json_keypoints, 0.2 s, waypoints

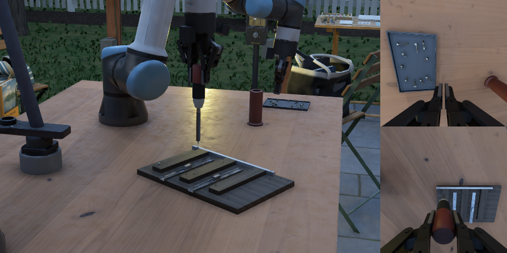R 358 155 984, 0 0 -100, 87 -50 0, 31. L 502 652 838, -11 -15 -98, 0 -99 15, 4. Camera 687 -1263 1324, -23 92 -31, 97 24 0
{"right": {"points": [358.5, 154.9, 1103.7, 335.7, 167.6, 983.8, 380.2, 142.2, 983.6]}, "left": {"points": [515.7, 669.5, 955.5, 502.2, 640.0, 839.4, 502.2, 663.7, 835.8]}}

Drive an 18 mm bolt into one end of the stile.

{"right": {"points": [358.4, 155.1, 1104.6, 344.9, 162.4, 984.7, 370.9, 147.5, 984.6]}, "left": {"points": [486.8, 689.6, 948.7, 486.5, 672.5, 829.1, 480.6, 698.9, 828.4]}}
